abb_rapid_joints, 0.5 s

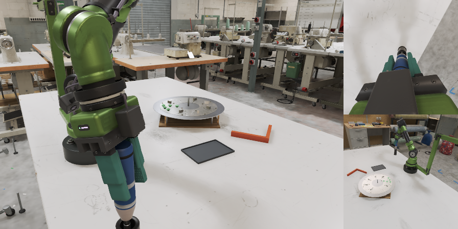R joints 53 32 -66 100 25 76 -98, -55 -443 172, 14 -22 -97, -84 -54 0, 37. Camera -172 -743 401, 51 79 -35, 84 -54 1
MoveAbsJ [52.6,31.9,-65.9,100.5,25.4,75.9,-98.2], vmax, fine, tool0;
g_MoveTo 36.9;

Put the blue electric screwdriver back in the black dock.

MoveAbsJ [53.7,33.2,-64.2,102.0,28.2,73.3,-99.1], vmax, fine, tool0;
g_MoveTo 0.5;
